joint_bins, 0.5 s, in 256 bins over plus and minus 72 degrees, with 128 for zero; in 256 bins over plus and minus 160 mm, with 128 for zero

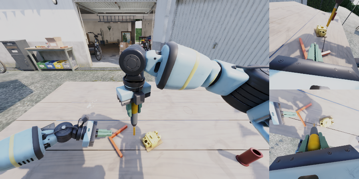R joints 129 12 -83 93 102 -99 54, 460 2 280, 0 0 -100, 48 -88 0, 31. L joints 80 59 -78 106 -41 30 -83, 482 137 83, 19 -91 -36, -98 -20 0, 2. Torso joints 394. Base. Camera 208 0 557, 83 0 -56, 0 -100 0

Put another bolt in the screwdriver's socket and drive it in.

127 128 128 128 128 128 128 1 120 95 136 105 137 153 107 0 129 128 128 128
